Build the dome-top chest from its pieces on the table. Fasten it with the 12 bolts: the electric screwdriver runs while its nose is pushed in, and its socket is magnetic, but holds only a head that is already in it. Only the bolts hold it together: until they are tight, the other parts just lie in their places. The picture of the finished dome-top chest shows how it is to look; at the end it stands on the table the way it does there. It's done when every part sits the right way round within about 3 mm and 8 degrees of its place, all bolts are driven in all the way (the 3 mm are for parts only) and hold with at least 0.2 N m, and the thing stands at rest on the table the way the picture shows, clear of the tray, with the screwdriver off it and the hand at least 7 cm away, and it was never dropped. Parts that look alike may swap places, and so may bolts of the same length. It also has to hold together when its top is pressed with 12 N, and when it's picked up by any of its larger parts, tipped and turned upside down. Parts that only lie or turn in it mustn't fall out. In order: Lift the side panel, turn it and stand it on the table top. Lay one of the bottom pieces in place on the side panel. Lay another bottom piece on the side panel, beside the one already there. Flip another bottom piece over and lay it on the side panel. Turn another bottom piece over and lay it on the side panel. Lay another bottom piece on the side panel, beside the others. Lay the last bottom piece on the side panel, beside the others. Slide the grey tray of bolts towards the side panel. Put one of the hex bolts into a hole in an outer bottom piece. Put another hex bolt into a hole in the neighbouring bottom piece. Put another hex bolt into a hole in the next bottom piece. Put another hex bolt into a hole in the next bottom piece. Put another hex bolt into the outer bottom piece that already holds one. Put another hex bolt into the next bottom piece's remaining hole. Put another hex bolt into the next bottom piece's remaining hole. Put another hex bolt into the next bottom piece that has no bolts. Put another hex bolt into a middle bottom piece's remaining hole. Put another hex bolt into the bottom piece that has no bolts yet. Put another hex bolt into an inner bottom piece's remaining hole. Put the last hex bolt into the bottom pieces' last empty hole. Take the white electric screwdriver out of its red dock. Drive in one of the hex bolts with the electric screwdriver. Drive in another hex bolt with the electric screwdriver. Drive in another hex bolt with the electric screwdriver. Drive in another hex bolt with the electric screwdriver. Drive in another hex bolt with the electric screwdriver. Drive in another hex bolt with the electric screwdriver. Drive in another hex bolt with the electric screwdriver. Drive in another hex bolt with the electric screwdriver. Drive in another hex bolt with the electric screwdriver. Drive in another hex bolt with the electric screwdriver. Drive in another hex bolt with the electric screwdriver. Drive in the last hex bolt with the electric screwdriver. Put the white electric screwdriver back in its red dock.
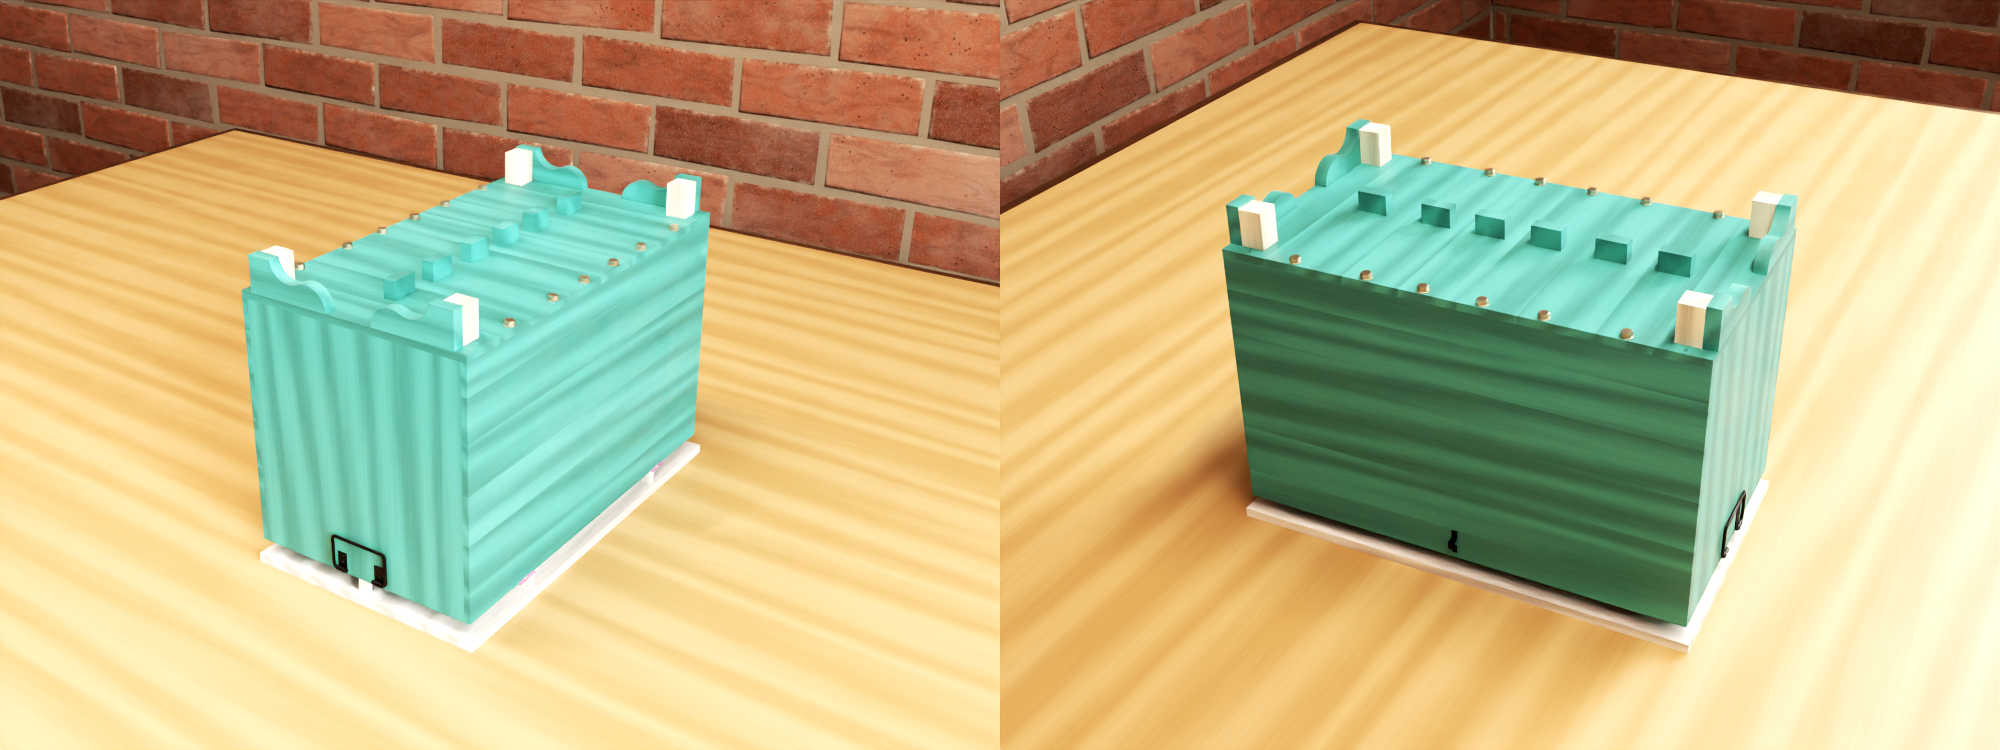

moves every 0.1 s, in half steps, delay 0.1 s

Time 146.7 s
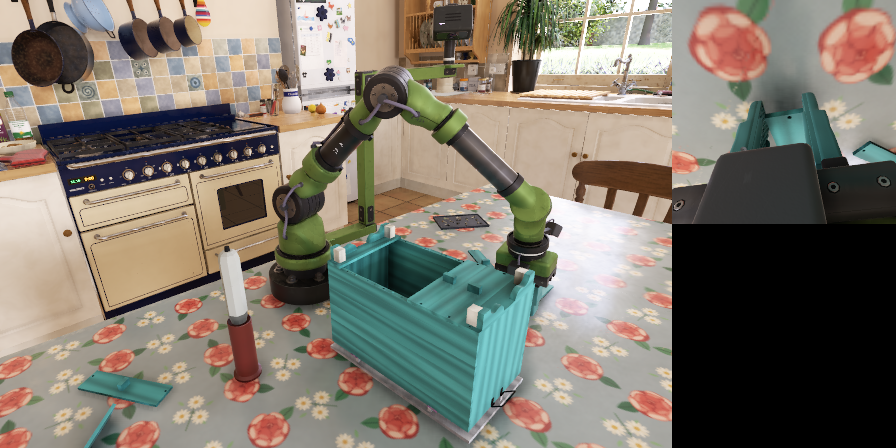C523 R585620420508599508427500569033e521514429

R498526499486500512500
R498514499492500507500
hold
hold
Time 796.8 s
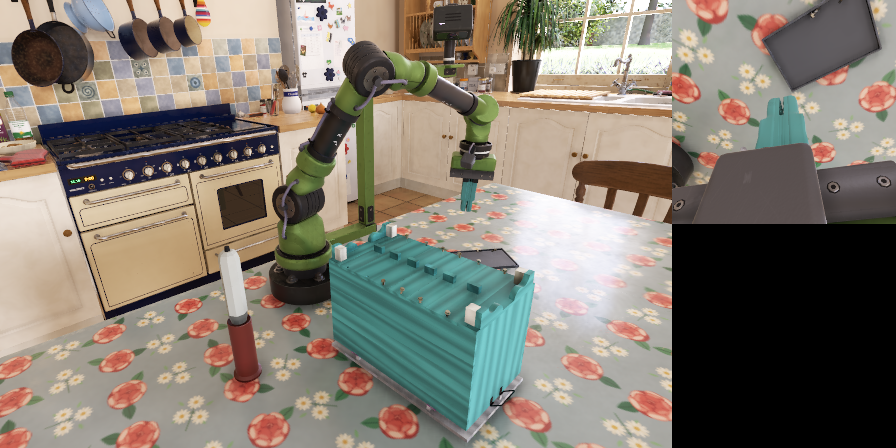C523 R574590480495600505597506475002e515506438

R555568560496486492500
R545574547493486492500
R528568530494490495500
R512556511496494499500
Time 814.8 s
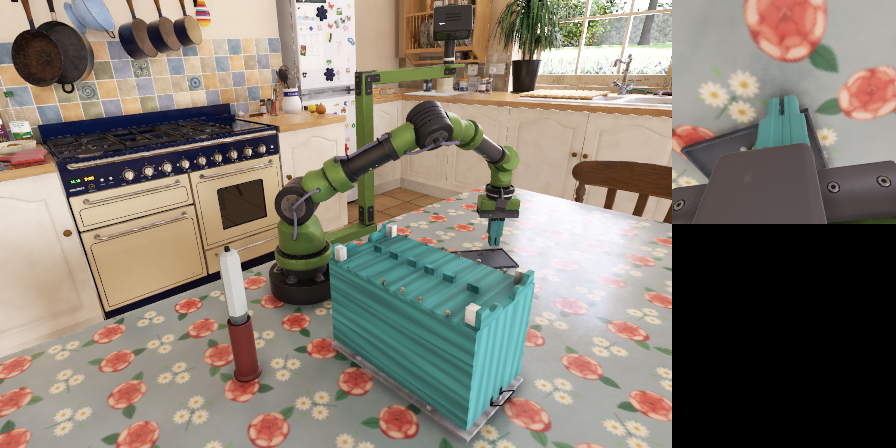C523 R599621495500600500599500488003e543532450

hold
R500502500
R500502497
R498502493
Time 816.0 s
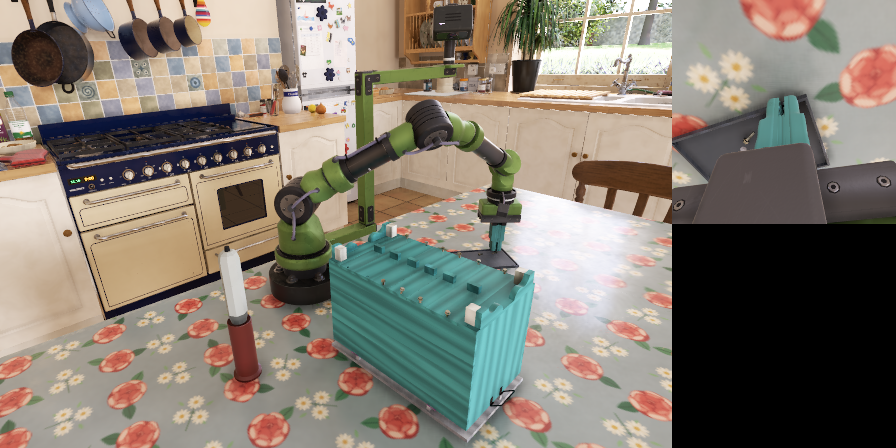C523 R598622490500600500599500488003e542532447

R497500488
R497496490500500500540
R501482496500500500540
R502466501500500500540
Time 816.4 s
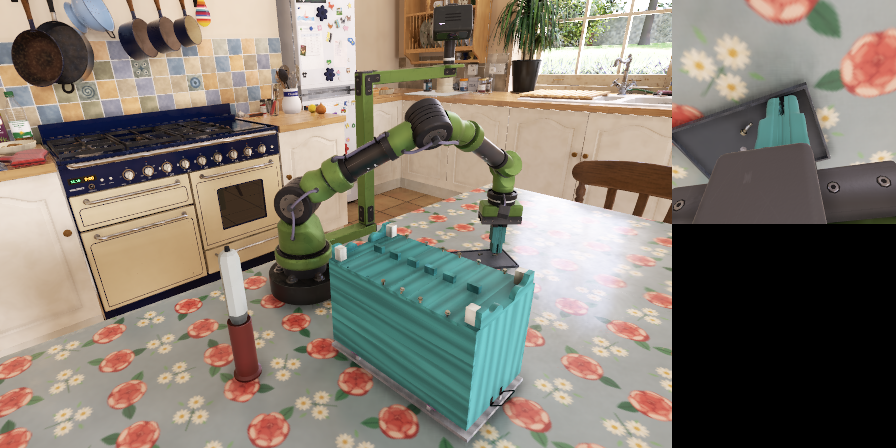C523 R598622488500600500599500488003e541531445

R501450506500500500540
R500446507500500500540
R501454506500500500531
R500468503
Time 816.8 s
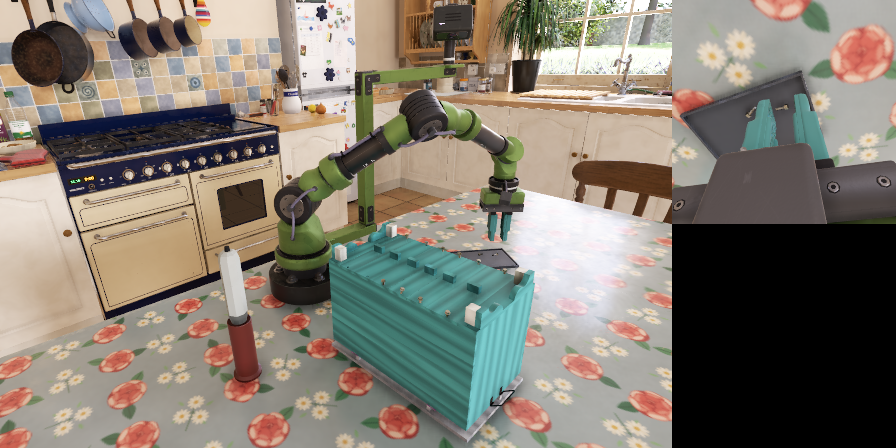C523 R598612488501600500599499488027e539526446

hold
R500496500
hold
R500500500
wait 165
R496498499505508496500
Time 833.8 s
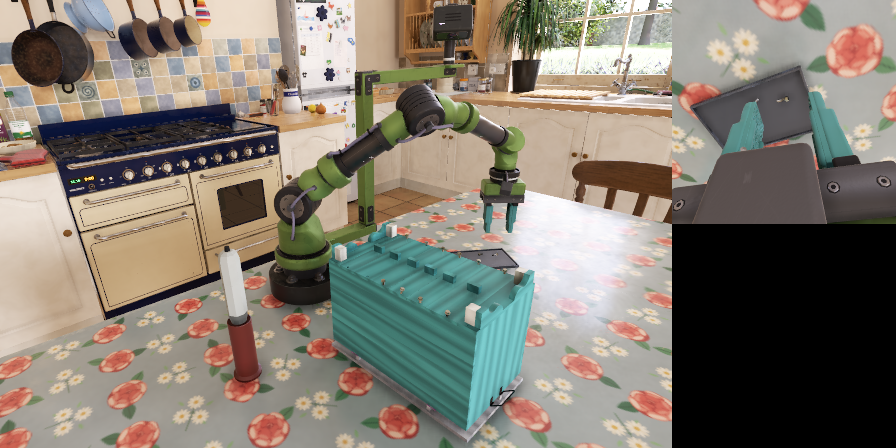C523 R598608489500600500599500488044e538525446

R490492500517522487500
R486488499526534482500
R484488498530538480500e453468443
R484490498530540480466
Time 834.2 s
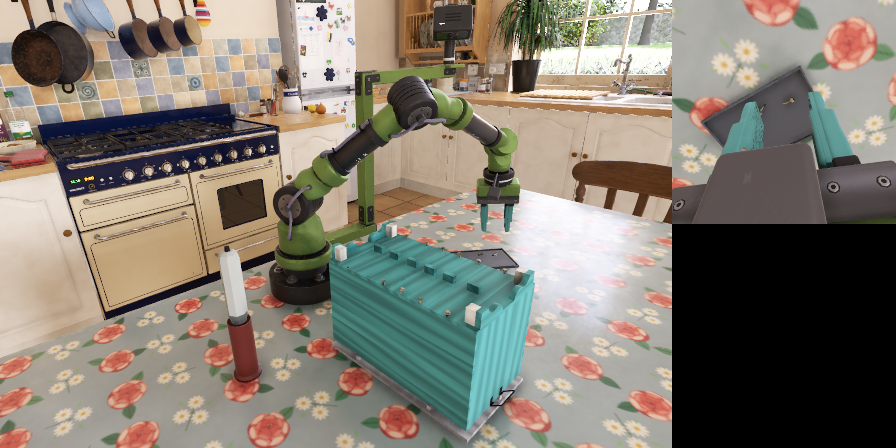C523 R596607489511599513595493470044e533520440

R484490495528540478500
R484492495527540477500
R485494497525540479500
R485496494526540482500
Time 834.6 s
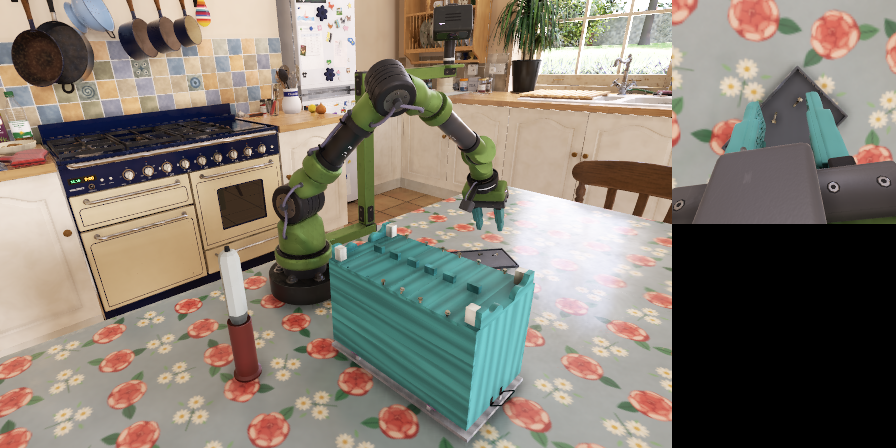C523 R592605488532591526580488442032e522513433

R485500494526538482500
R486510492526538484500
R486522495527534490500
R491530496522526494500
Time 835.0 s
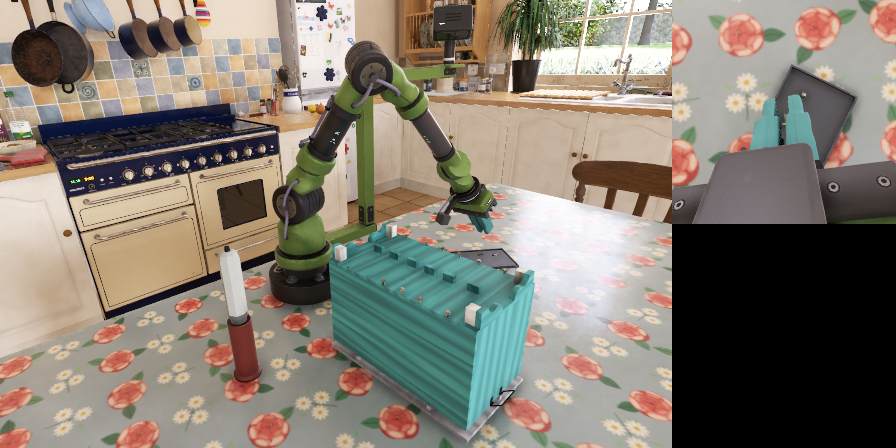C523 R589606486551580531559493420009e513504440

R495534496512516497500
R500526497506508499500
R501514498503504500500
hold
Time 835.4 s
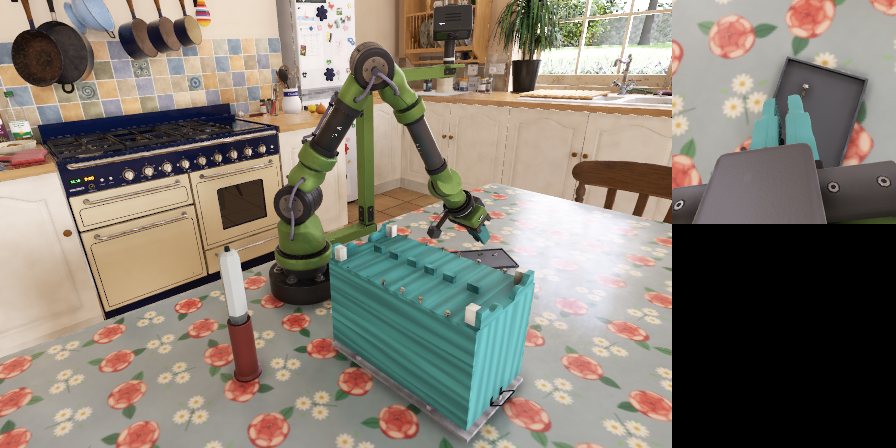C523 R588612485556577532550500414009e515504449

hold
hold
R500500500
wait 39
R500502500
R499514502
R500526503
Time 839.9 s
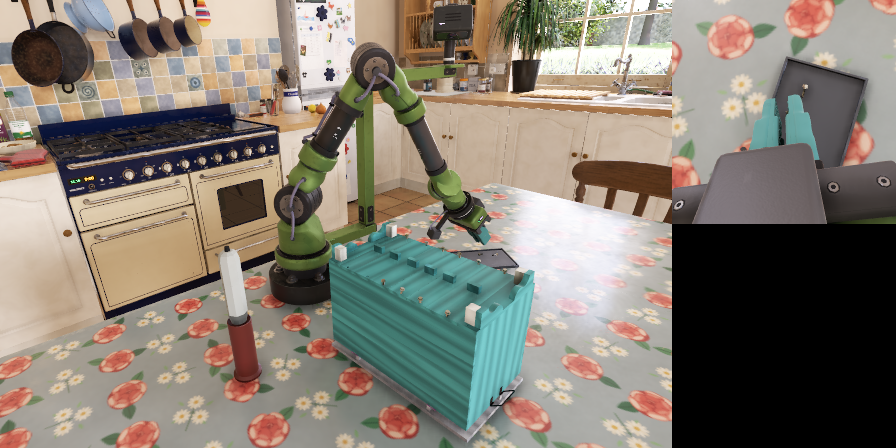C523 R588613485556576532550500413009e516504450

R500532503
R500530500
R500522500
R500512500
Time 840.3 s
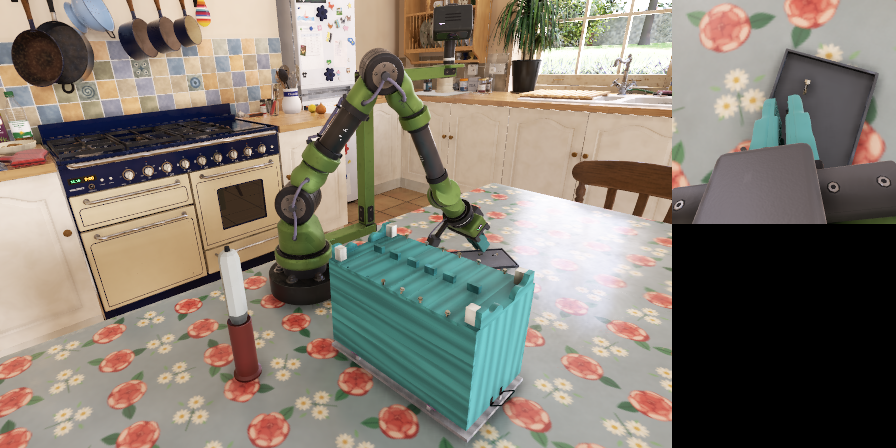C523 R588618486556576532550500413009e520507452

R501508498
R500506500
R500504500
R500504500
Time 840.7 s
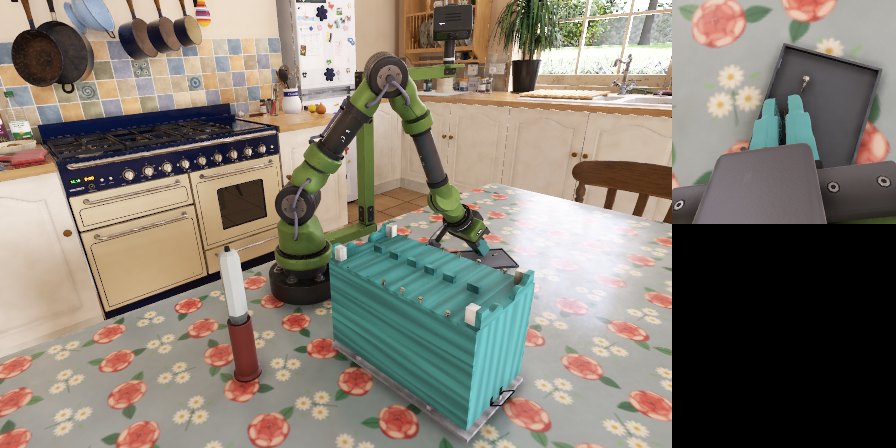C523 R589621486556576532550500413009e522508453

hold
hold
R500500500500498500491
hold
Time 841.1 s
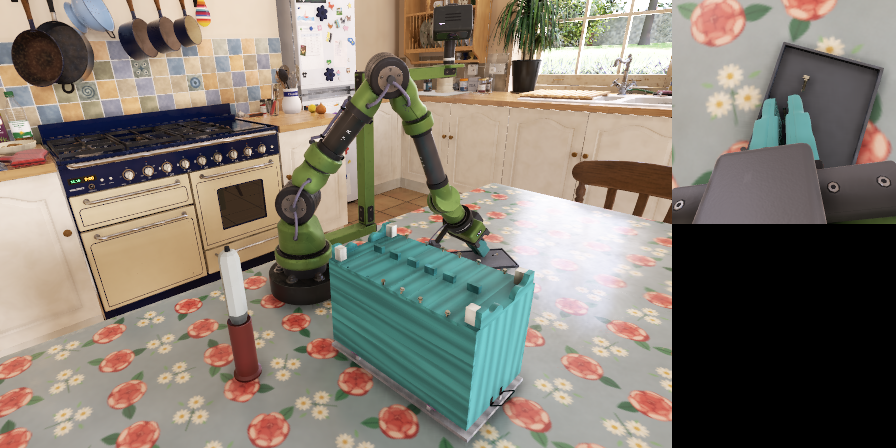C523 R589621486556576532550500414009e523508453

R500500500500500500500
hold
hold
hold
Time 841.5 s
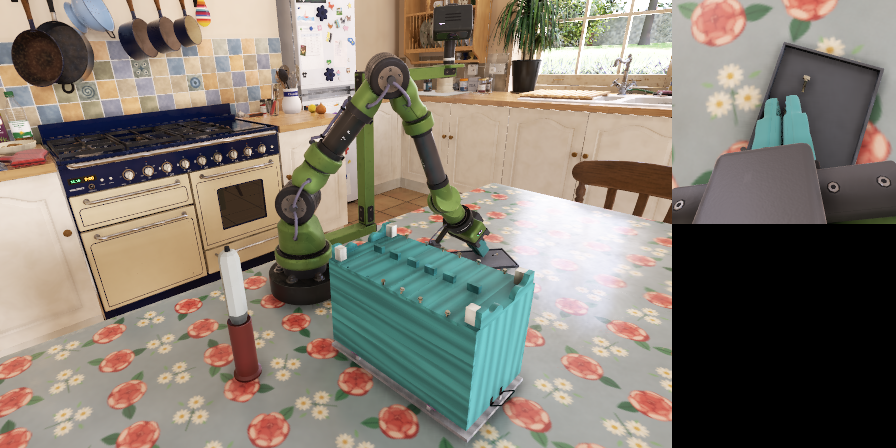C523 R589621486556576533551500414006e523508452

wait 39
R499488502
R500468503
R500446497500506503500
R499430484500514510500
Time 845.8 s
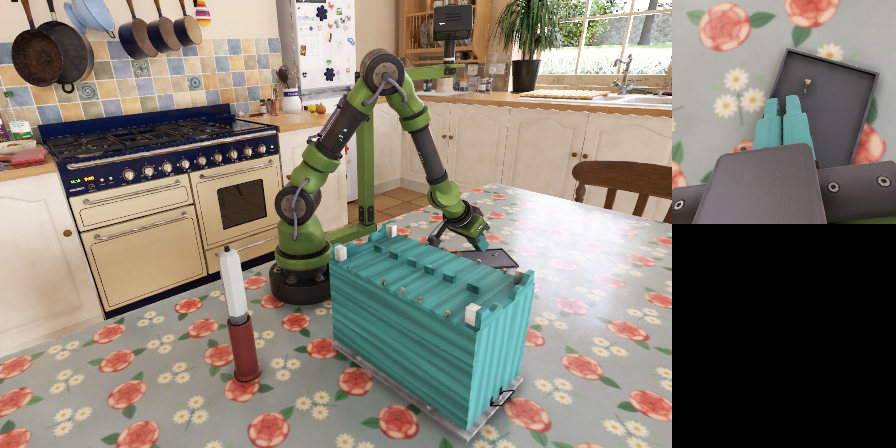C523 R588615486556577532549500413006e517505451

R494430468498526516500
R488440452498538523500
R478450442500546527500
R468456435502550528500
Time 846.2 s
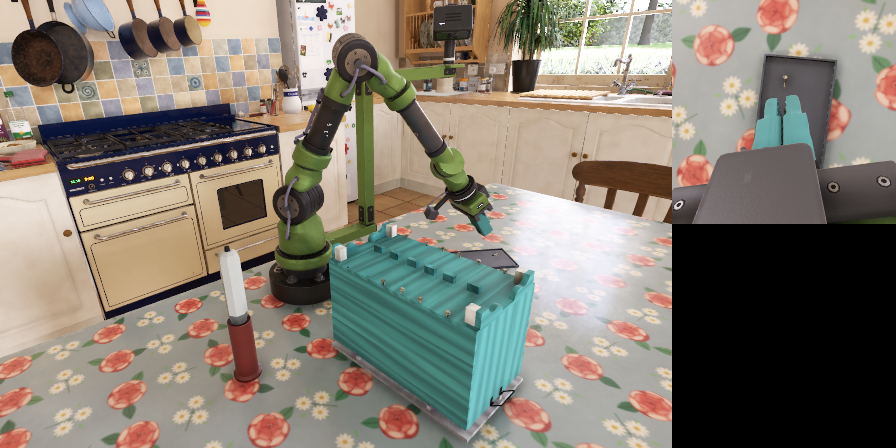C523 R586603478551584520529505405006e507500446

R459460430503552527500
R456462428506552526500
R454460427508552523500
R453460429509552521500
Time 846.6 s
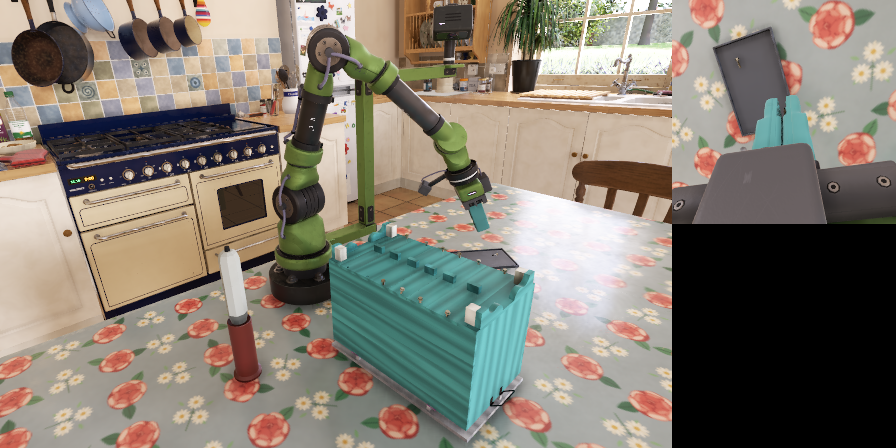C523 R578594463538592505490510401006e495496447

R449460431512552521500
R446460428513550519500
R446460428514548518500
R446460428515548516500
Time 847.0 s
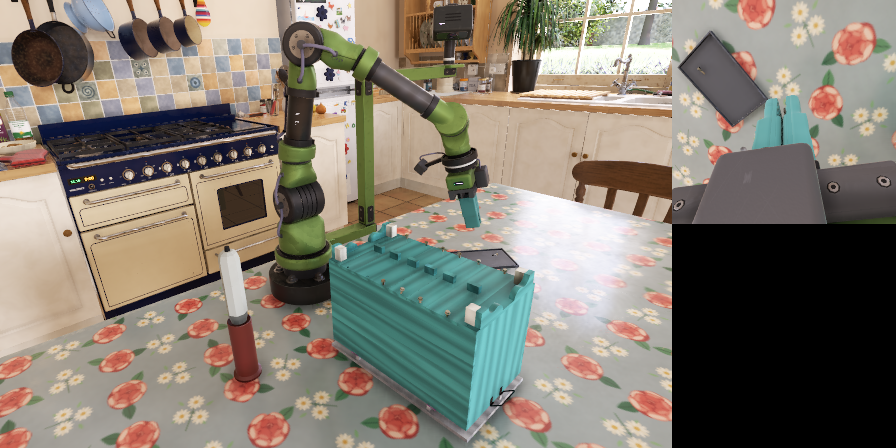C523 R567585448525597501453513413006e485493454

R443458429518548513500
R441458432519548511500
R440460433520548510500
R440462433521546508500
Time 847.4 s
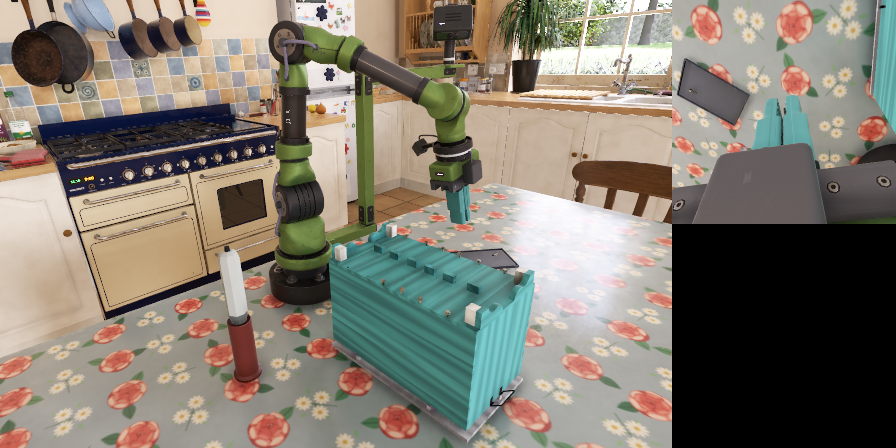C523 R555576433517598507425518437006e480492459

R438462435521546505500
R437464434521546505500
R434470434521546505500
R433476436524546505500
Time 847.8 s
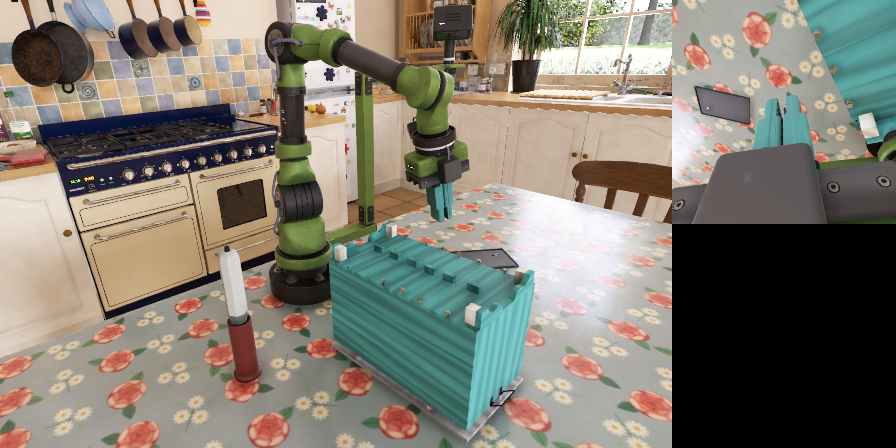C523 R542568418517597517408522469006e477492461

R432480438525546503500
R432486438525546503500
R430492436523546502500
R430496436523544502500
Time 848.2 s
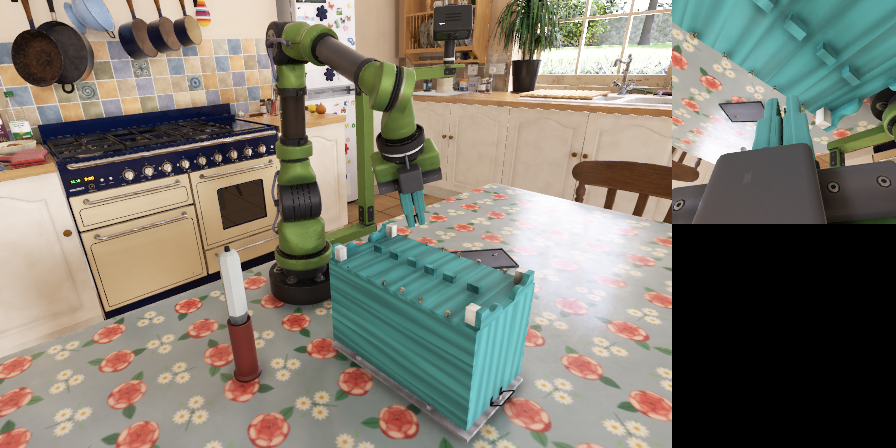C523 R527564405523593528403522506006e478492456

R428500435523544502500
R427504437526546502500
R429506441526548502500
R433510443524548501500
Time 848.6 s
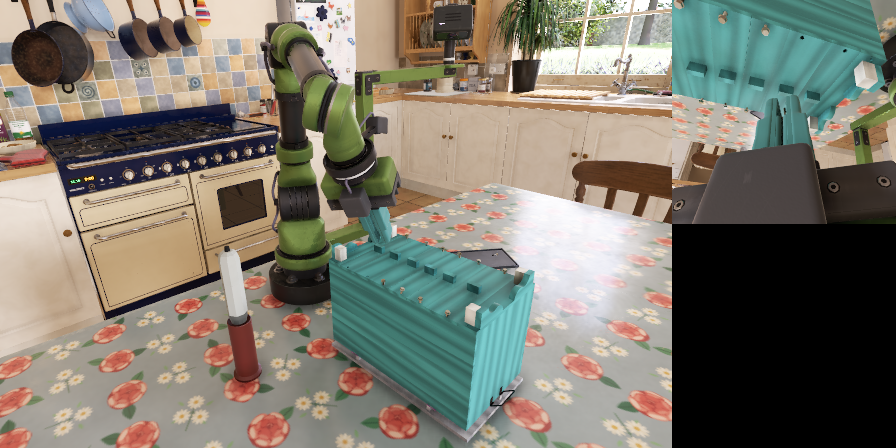C523 R512564391532588535411516542006e478493445

R442522450527546500500
R457538464530544500500
R482544484526534499500e484516454
R504540505517518500500
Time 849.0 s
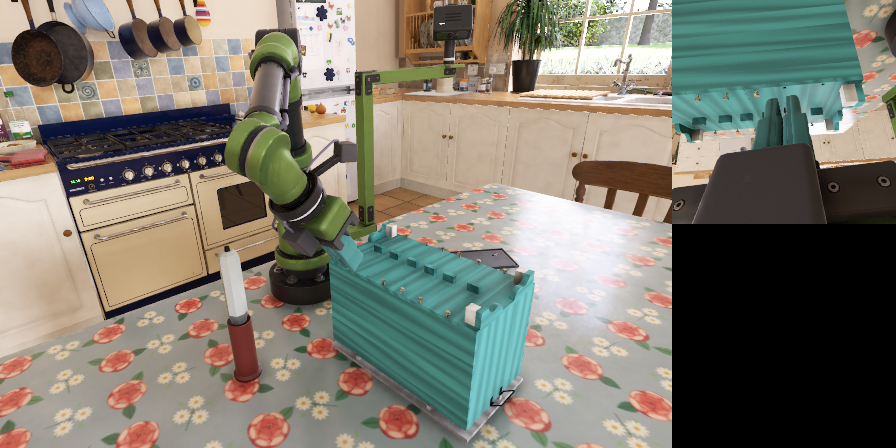C523 R501570381545580540430504571006e476496432

R513530512508506499500
hold
R503502502500500500500
hold
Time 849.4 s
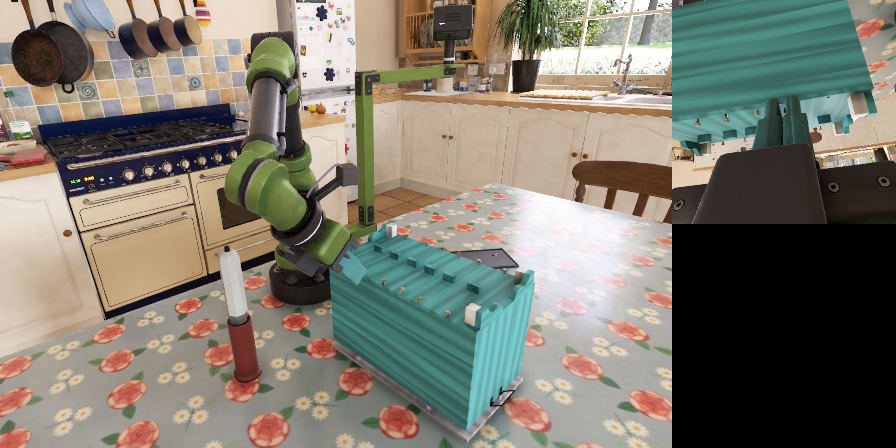C523 R503575383547577542434500575006e475498429

hold
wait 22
R509504509
R517508517
R515510516
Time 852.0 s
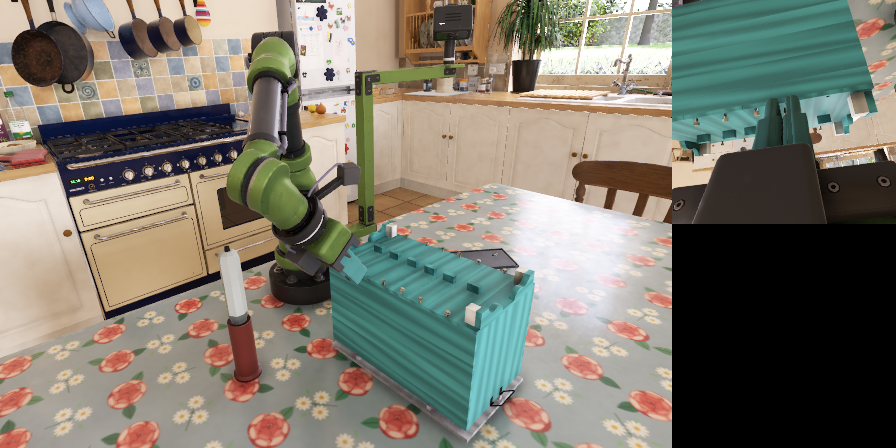C523 R504575384547577542434500575006e475498430

R509508509
R503506502
R502504501
hold
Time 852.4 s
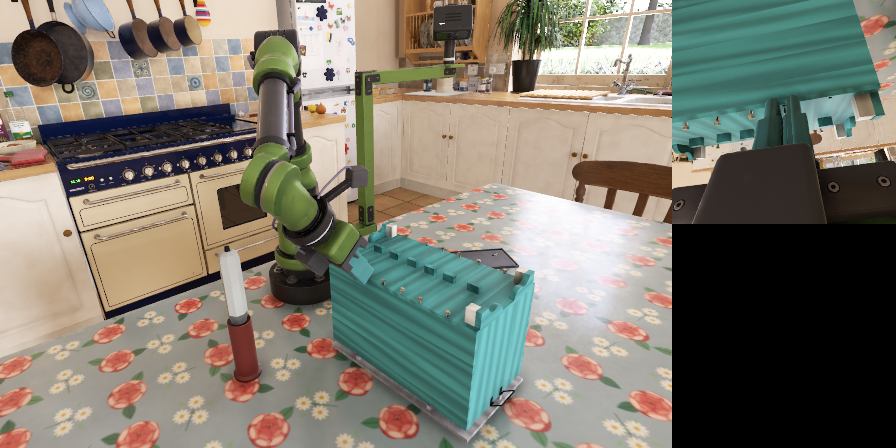C523 R506577386547577542433500575006e476497431

R500502500
R501502498
hold
R502500501
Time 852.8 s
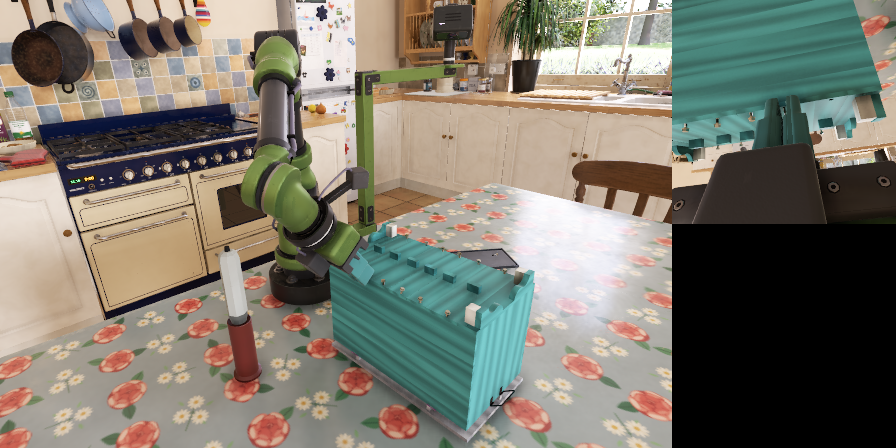C523 R506577386547577542433500575006e476497431

hold
R500500503
R499500502
R496502499
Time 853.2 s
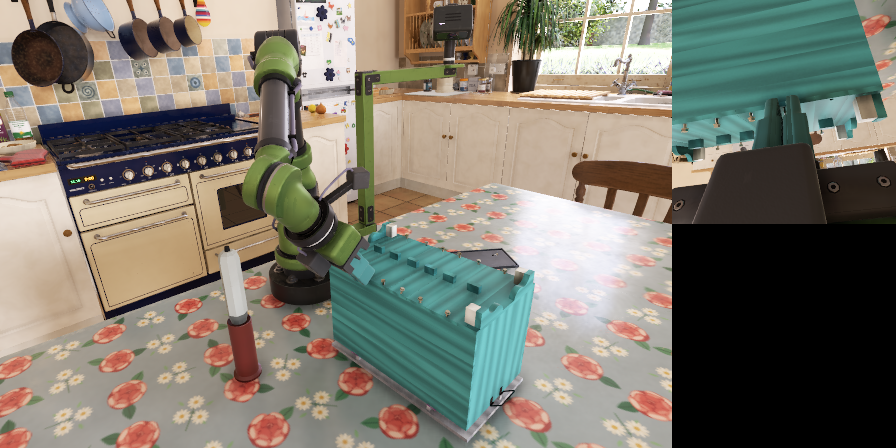C523 R506577386547577542433500575006e476497431

R497502498
R498502496
R502502497
hold
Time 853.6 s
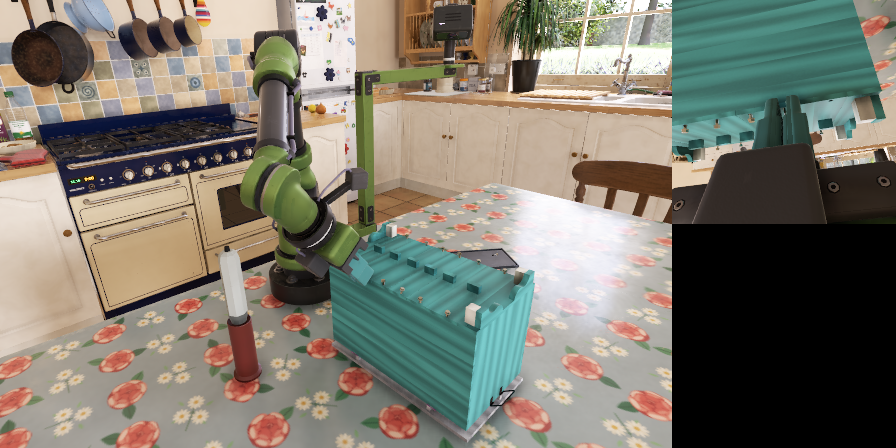C523 R506578386547577542433500575006e476497430

R502502501
hold
R500500503
R499500502
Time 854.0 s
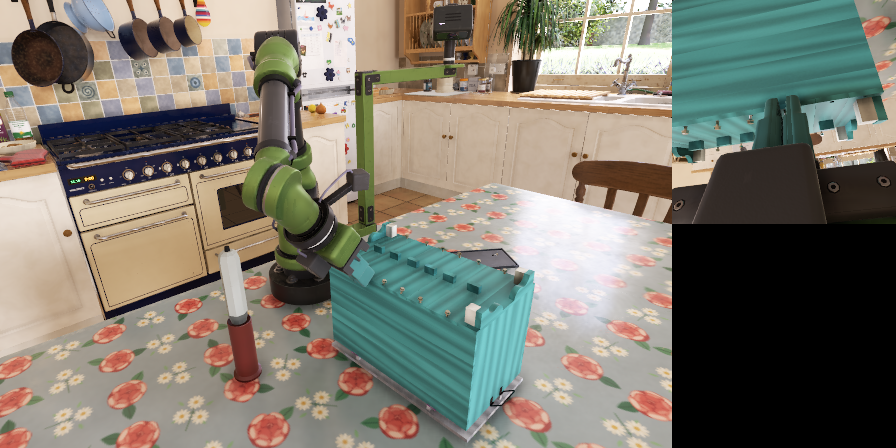C523 R506578386547577542433500575006e476497430

R497500500
R498502499
R501504498
R501504498
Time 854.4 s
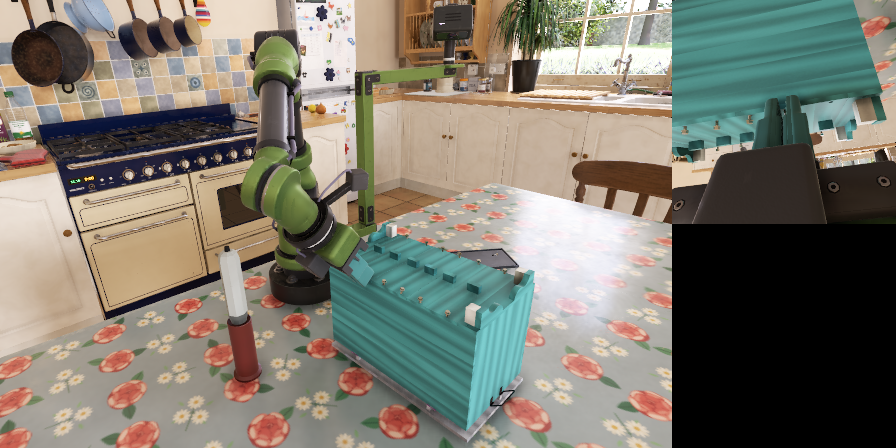C523 R506578386547577542434500575006e476497430

hold
hold
hold
hold
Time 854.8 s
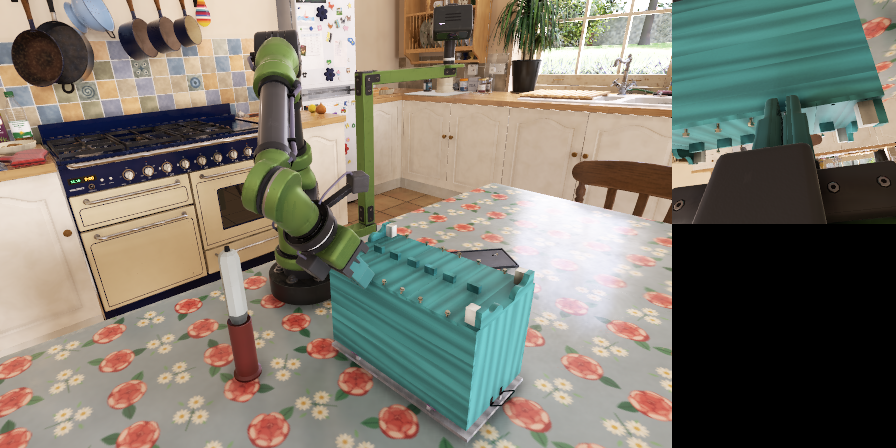C523 R506579386547577542433500575006e476497430

hold
hold
hold
hold
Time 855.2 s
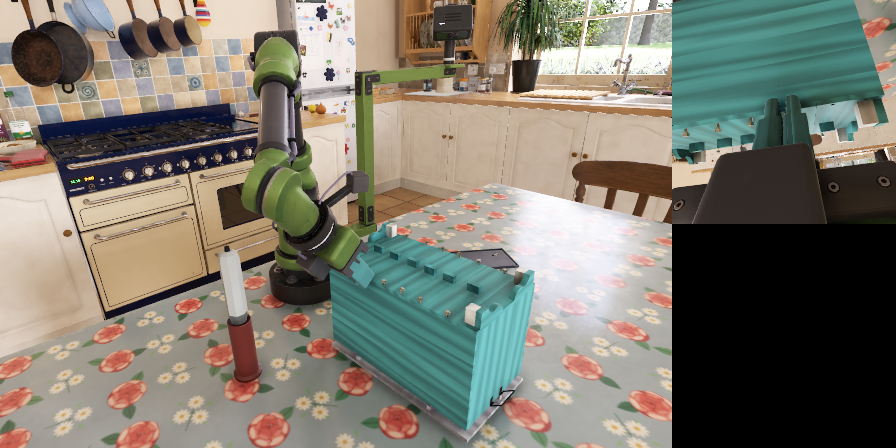C523 R506578386547577542433500575006e476497430

hold
hold
hold
hold
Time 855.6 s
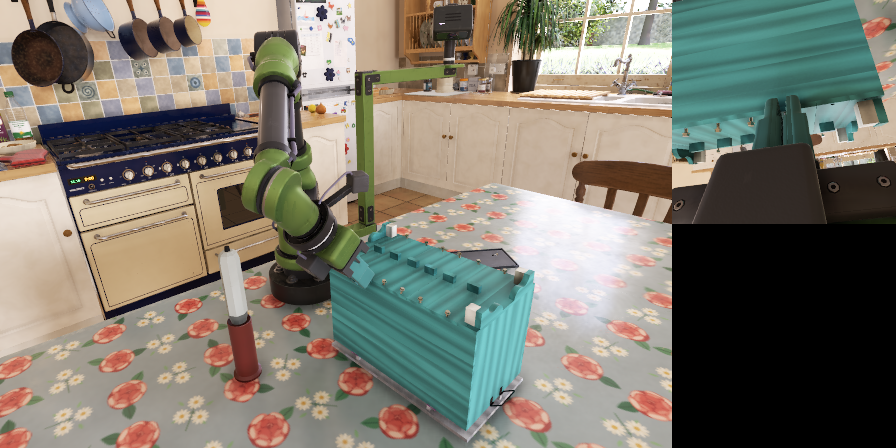C523 R506578386547577542433500575006e476497430

hold
hold
hold
hold
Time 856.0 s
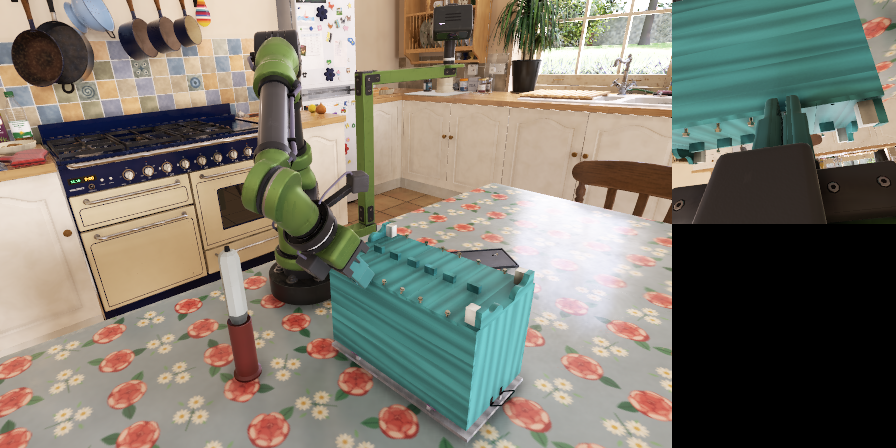C523 R506578386547577542433500575006e476497430

hold
hold
hold
hold
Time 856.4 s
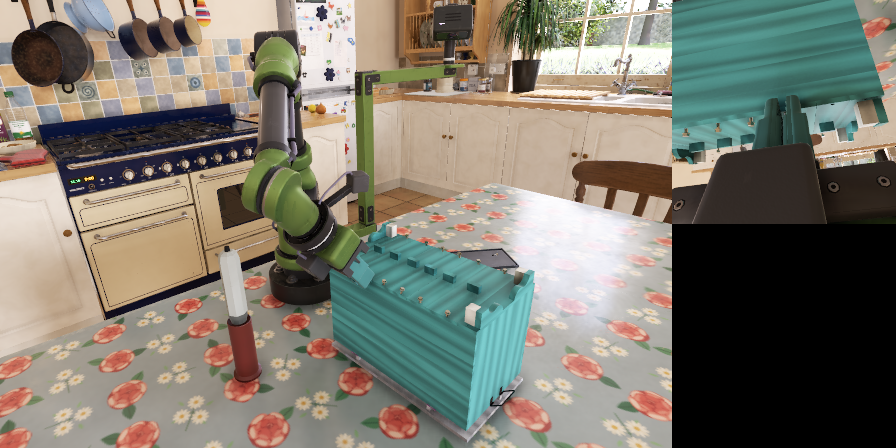C523 R506578386547577542433500575006e476497430

hold
hold
hold
hold
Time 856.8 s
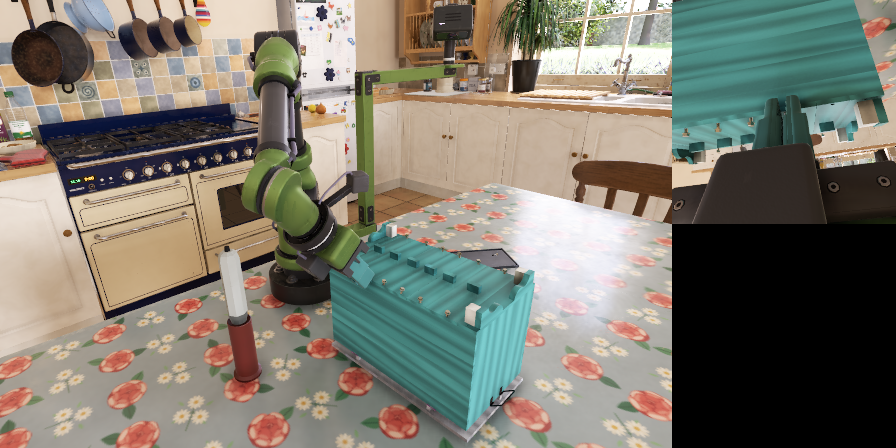C523 R506578386547577542433500575006e476497430

hold
hold
hold
hold
hold
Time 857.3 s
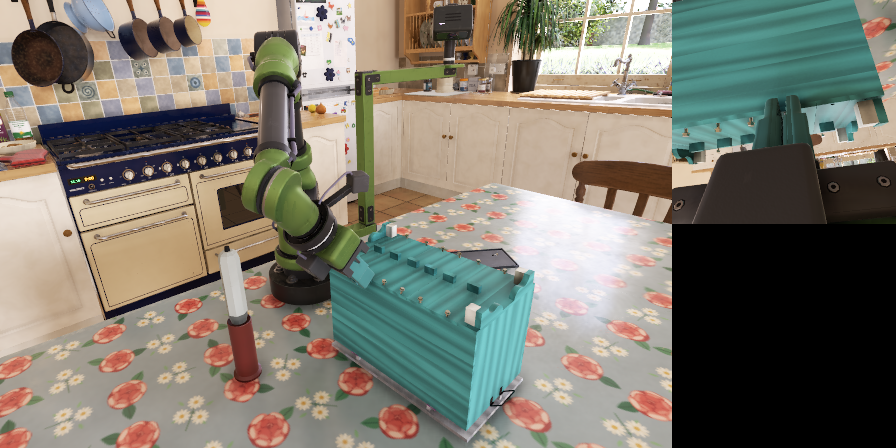C523 R506578386547577542433500575006e476497430

hold
hold
hold
hold
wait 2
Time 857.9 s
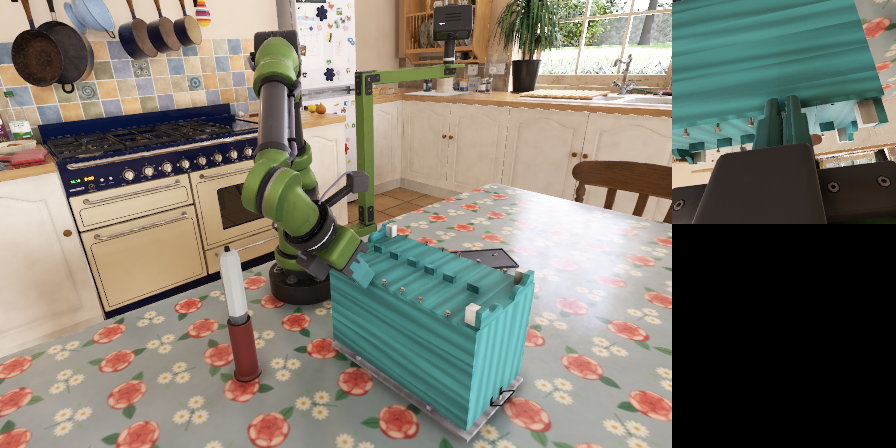C523 R506578386547577542433500575006e476497430

hold
hold
hold
hold
hold
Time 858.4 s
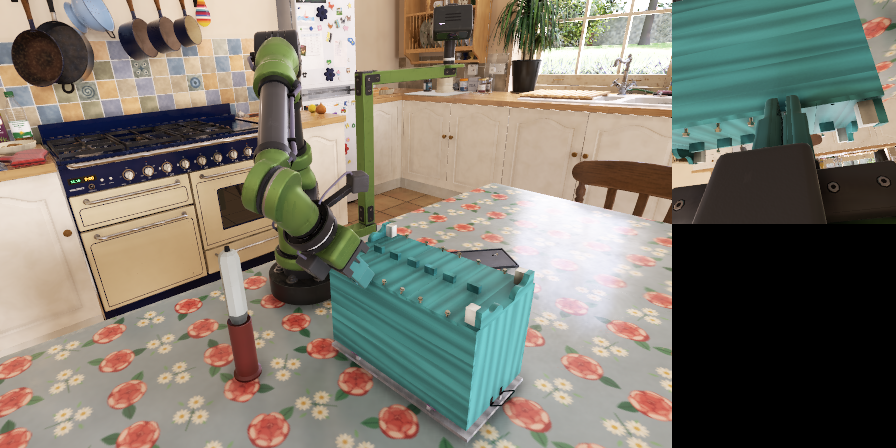C523 R506578386547577542433500575006e476497430

hold
hold
hold
hold
hold
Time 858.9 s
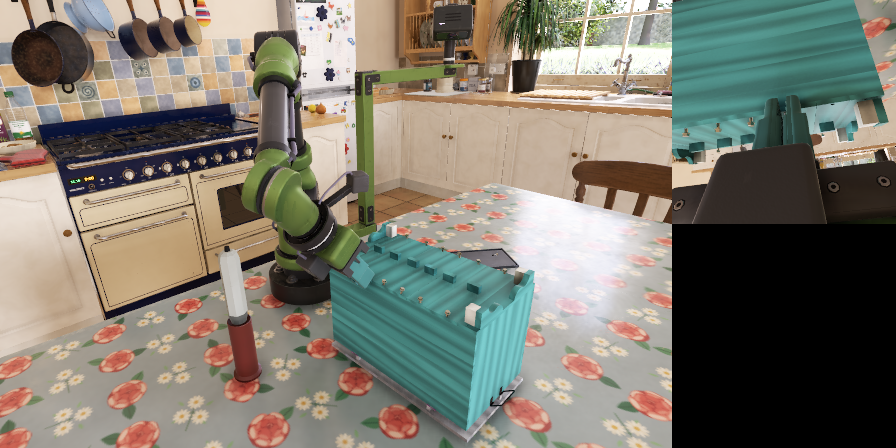C523 R506578386547577542433500575006e476497430

R500500500500500500514
R500500500500500500504
hold
hold
hold
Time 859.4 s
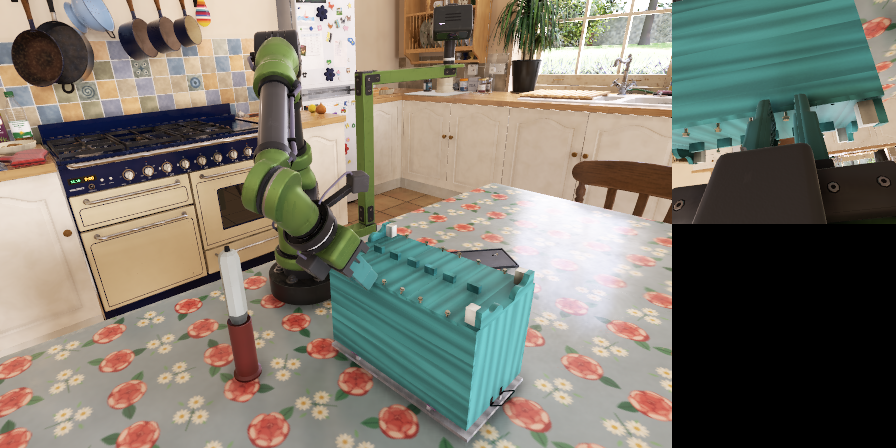C523 R506578386547577542433500575020e476497430

hold
hold
hold
hold
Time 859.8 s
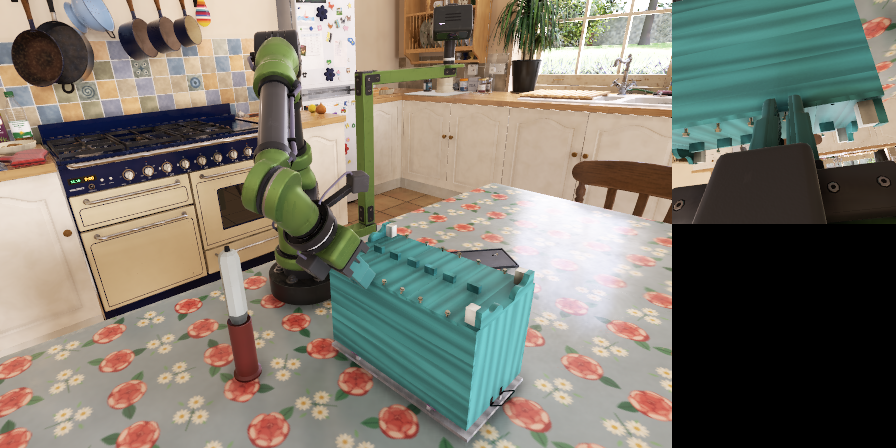C523 R506578386547577542433500575010e476497430

hold
hold
hold
hold
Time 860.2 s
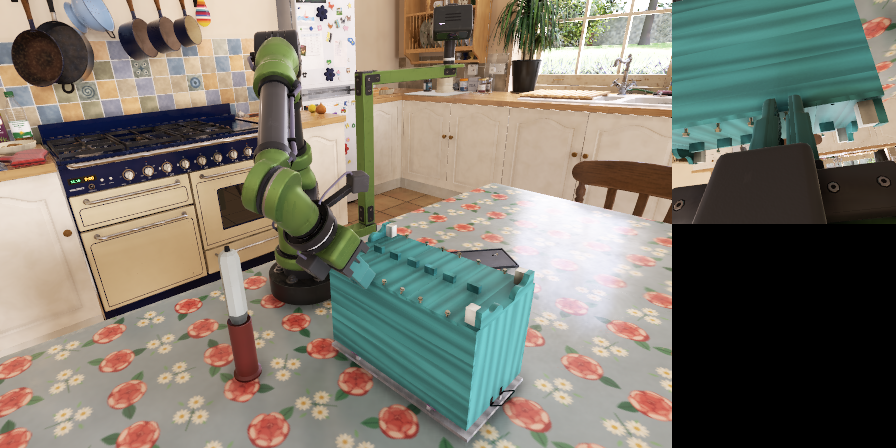C523 R506578386547577542433500575010e476497430

hold
hold
hold
hold
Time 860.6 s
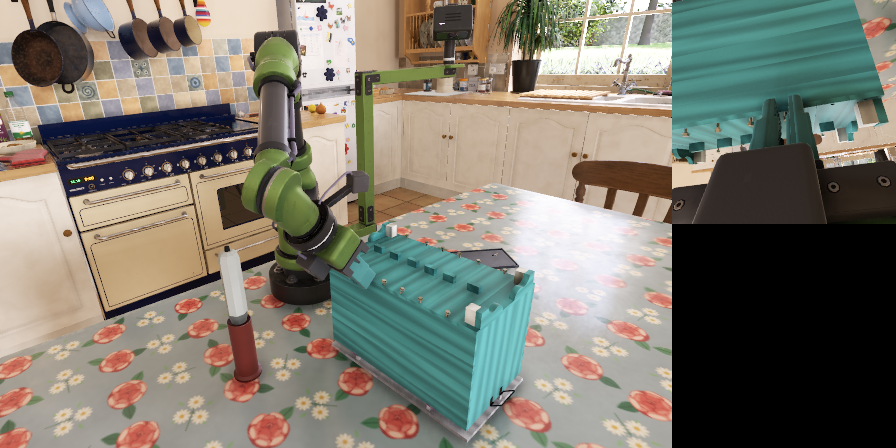C523 R506578386547577542433500575010e476497430

R495484496
R490464493
R496444495501500506500
R508430503502500514500
